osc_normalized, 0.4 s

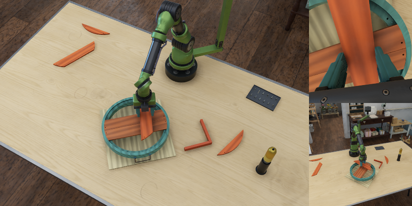R 281 -269 115, 0 2 -100, 20 98 2, 52. Camera 1132 -463 1468, -54 15 -83, 28 96 -1

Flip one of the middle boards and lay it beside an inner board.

[-0.053, -0.002, -0.002, 0.019, 0.009, 0.825, 0.18]
